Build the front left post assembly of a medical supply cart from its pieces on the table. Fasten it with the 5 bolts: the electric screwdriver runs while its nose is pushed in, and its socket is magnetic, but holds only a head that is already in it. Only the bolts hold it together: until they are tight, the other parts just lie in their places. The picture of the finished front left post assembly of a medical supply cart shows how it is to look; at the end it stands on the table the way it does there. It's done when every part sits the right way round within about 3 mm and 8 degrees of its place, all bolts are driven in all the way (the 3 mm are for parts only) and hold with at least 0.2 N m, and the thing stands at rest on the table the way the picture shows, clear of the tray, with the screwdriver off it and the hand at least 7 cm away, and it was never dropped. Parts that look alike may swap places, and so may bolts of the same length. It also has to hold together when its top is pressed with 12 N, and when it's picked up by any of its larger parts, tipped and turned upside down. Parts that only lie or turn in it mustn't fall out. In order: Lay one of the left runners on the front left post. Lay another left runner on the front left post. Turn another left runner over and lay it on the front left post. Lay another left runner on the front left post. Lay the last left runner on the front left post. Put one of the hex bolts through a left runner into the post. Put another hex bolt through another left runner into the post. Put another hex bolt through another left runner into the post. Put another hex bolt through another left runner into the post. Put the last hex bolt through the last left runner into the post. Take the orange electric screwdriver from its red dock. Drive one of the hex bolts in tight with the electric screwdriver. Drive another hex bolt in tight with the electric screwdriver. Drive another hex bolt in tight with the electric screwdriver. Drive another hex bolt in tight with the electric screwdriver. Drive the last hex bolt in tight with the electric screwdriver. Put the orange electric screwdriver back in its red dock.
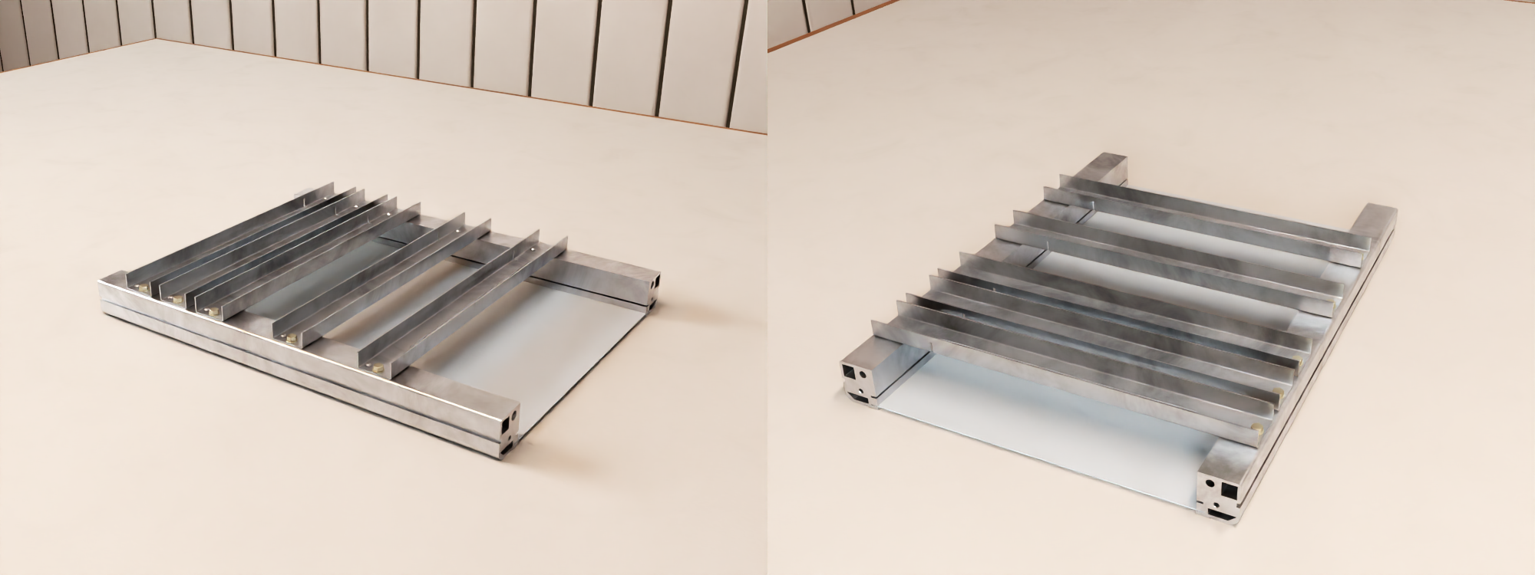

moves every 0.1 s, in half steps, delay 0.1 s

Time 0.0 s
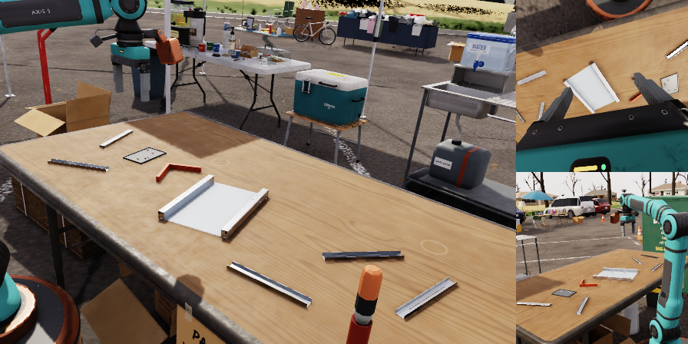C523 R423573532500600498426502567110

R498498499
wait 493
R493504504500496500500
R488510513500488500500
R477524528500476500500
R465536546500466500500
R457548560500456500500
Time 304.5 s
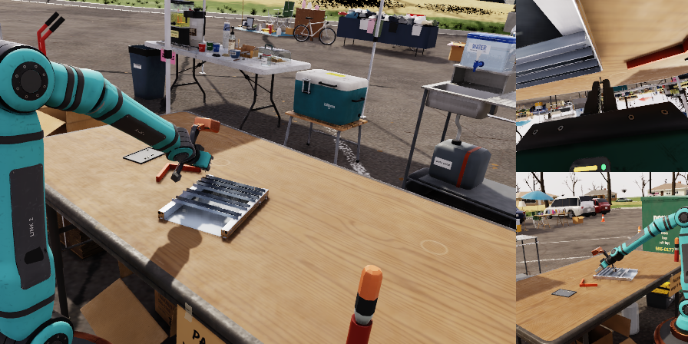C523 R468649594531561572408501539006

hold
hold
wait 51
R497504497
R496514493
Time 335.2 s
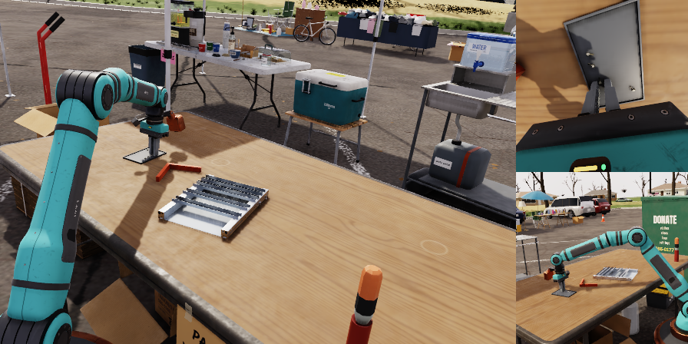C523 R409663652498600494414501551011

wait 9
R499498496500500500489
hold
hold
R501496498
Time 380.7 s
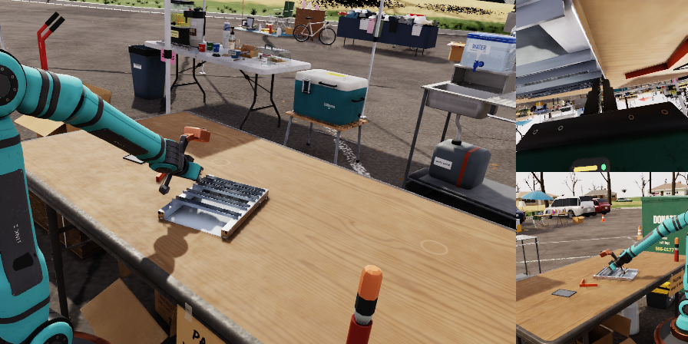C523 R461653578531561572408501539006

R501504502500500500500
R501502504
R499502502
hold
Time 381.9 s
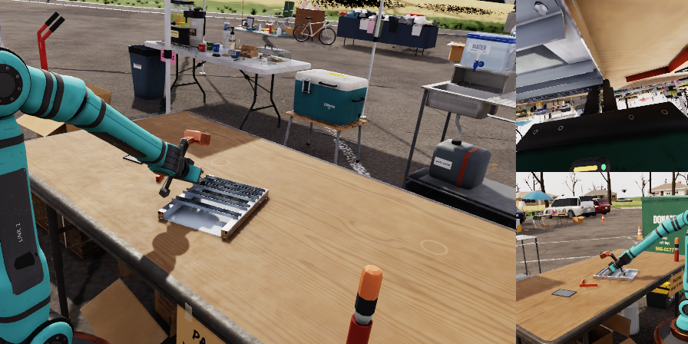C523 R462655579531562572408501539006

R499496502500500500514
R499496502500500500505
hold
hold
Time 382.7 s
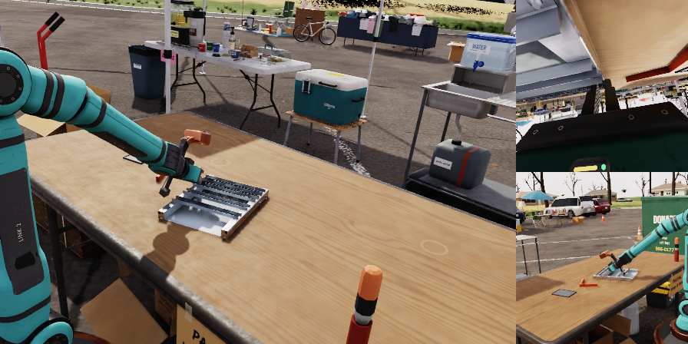C523 R462655579531562572408501539011

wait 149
R499496498
R498482499
R496466501
R493452504
R491448508498498501500
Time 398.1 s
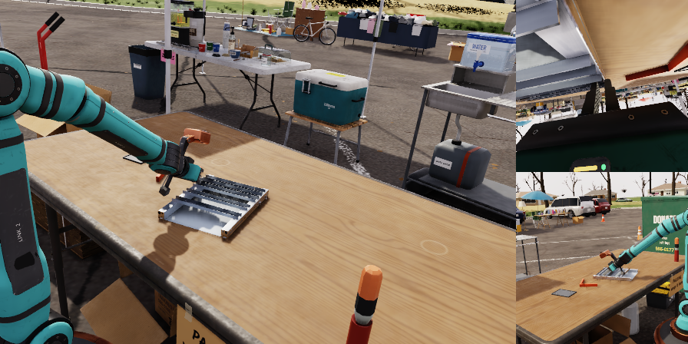C523 R461653579531562572408501539011

R493448510
R492448512496498501500
R486452519493496502500
R464458541486492506500
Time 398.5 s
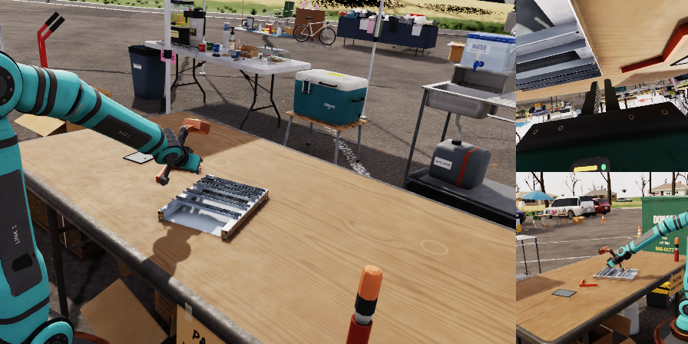C523 R460645581530563572407501538011

R444470567479488508500
R430488587472484510500
R425504596467482511500
R420512599465480510500
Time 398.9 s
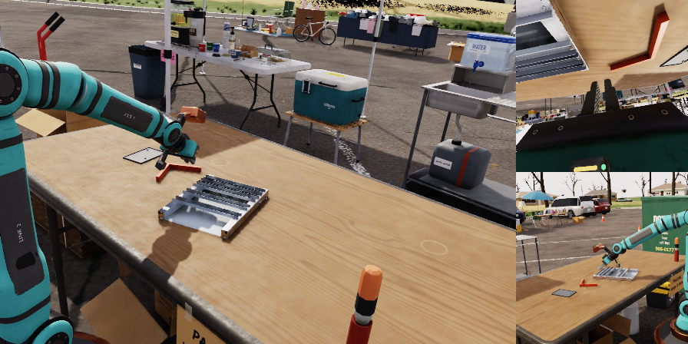C523 R453640590524571567406501533011

R417514602466480509500
R417516602466478509500
R417516602466478509500
R419514601466480509500
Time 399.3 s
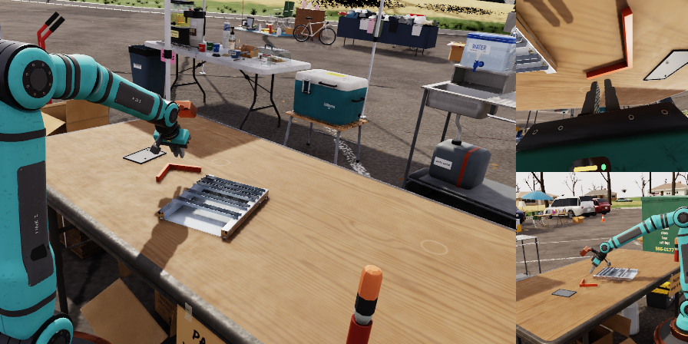C523 R441643606514583554403502523011

R420510599467480507500
R419508601467480505500
R417508600465480504500
R419510601465480504500
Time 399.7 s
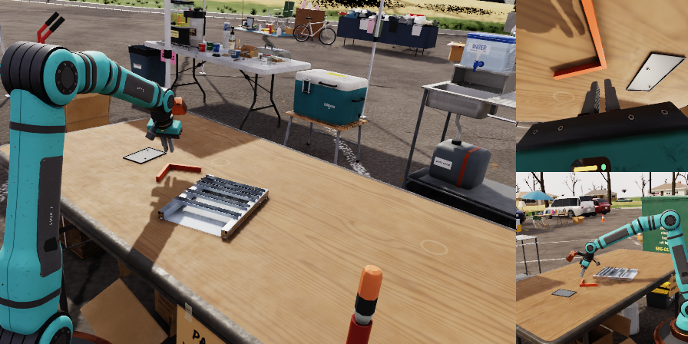C523 R429645622506592538401502512011

R424510600466480502500
R426510599466480502500
R426510599466480500500
R427508597466480500500
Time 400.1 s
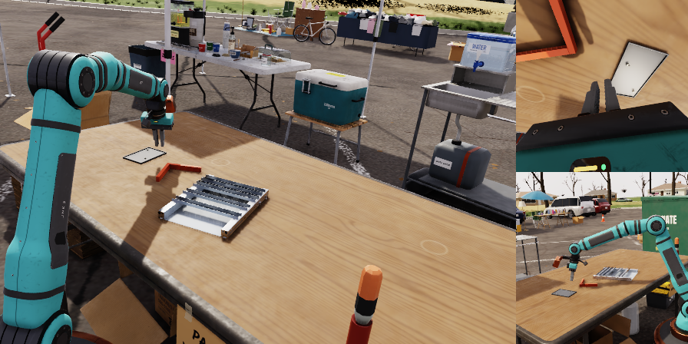C523 R417647639502598520400502501011

R428510591467480498500
R433518582469482499500
R444530569475486499500
R460546549482490499500
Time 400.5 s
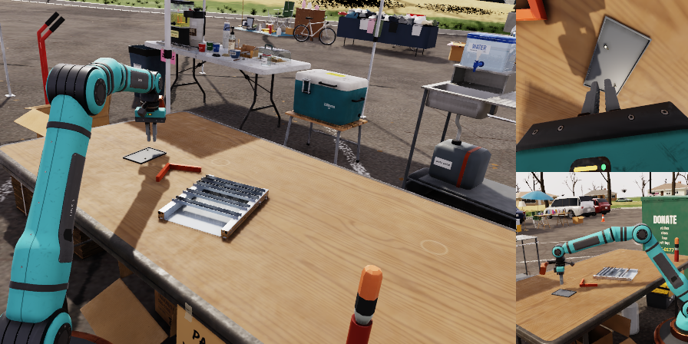C523 R406649654502600501401502490011

R476554530
R490550514
R496536505
hold
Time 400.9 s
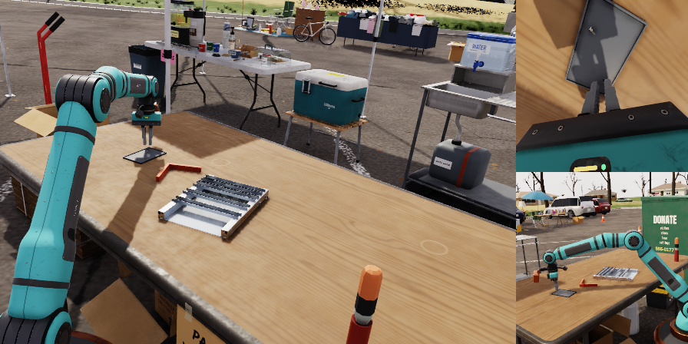C523 R400657661502600493401501485011

hold
hold
R499498498
hold
hold
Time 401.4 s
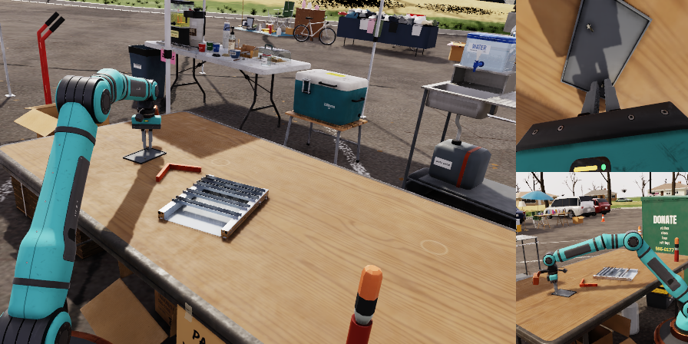C523 R400660661502600493401501485011

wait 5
R501498498500498500500
R501502496500492500500
R501504496500486500500
R499508496500486500500
R499508496500488500500
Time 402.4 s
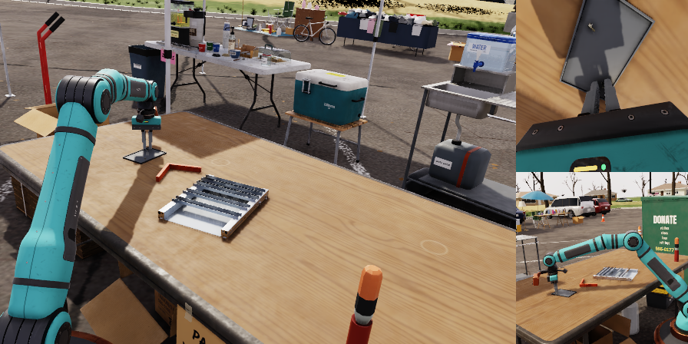C523 R400661661503600493402501481011

R499508498
R499508498
R499508498
R499506498
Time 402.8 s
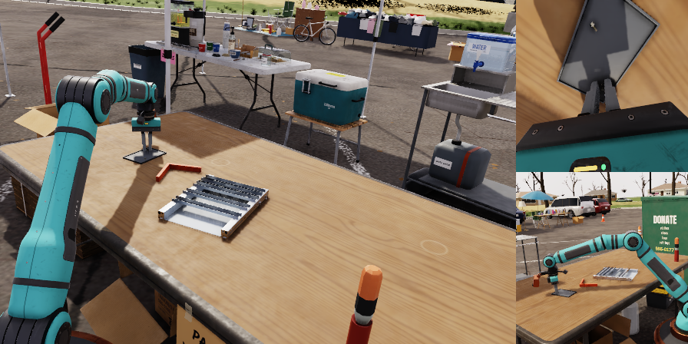C523 R400663661503600493403501477011

hold
R501496498
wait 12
R503496497
hold
R503496497500500500489
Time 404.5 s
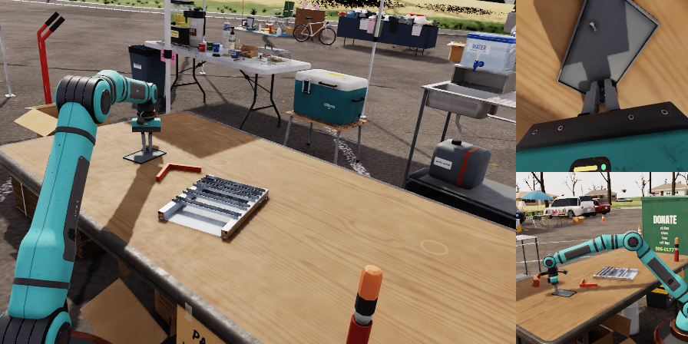C523 R400663661503600493403501477011

hold
hold
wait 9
R501496496
R507494492
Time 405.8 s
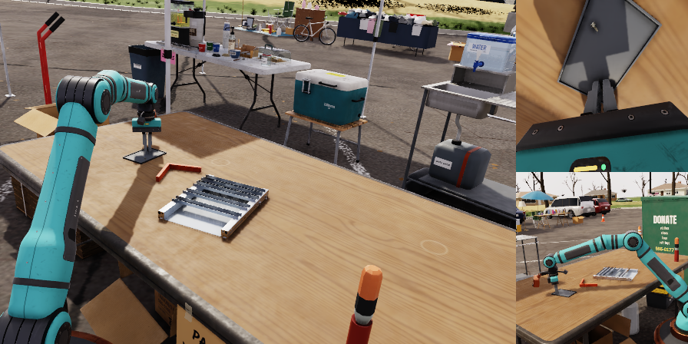C523 R400663661503600493403501477006

R512494487
R513496485
R512500487
hold
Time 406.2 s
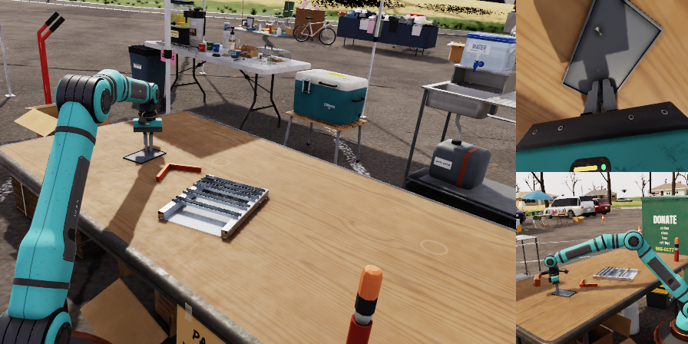C523 R402663659503600493403501477006

R504500495501500498514
R501498496501500498505
hold
R501498498
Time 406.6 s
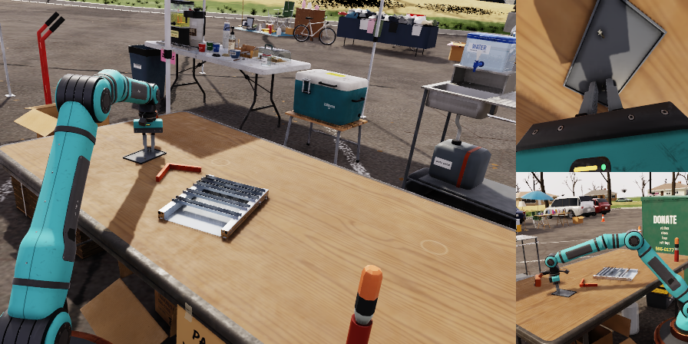C523 R403663659504600493403502477011

hold
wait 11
R501496498500502500500
R499494502500508500500
R498492508500512500500
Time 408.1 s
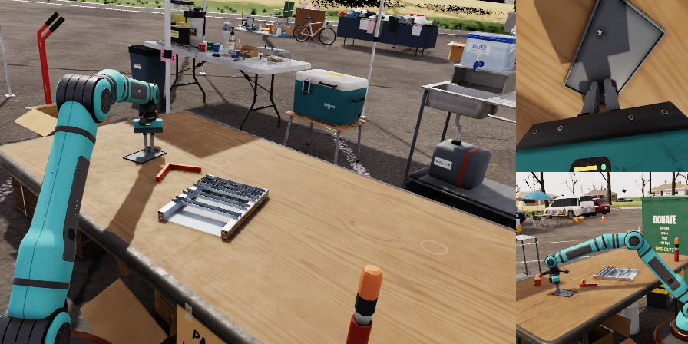C523 R403663659504600493403502477011

R497492510500516500500
R497494511500518500500
R499496510500520500500
R499496510500520500500
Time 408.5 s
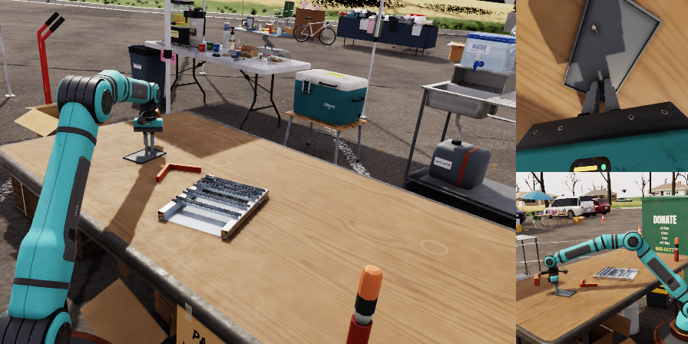C523 R402663661503600493401502486011

R500498508502516501500
R498500506502512501500
R499504502
R500504500
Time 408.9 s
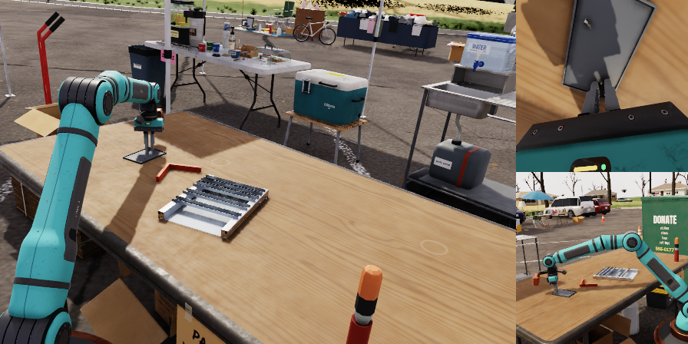C523 R402663662502600493400502495011

hold
R501496498
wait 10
R501496498500500500489
hold
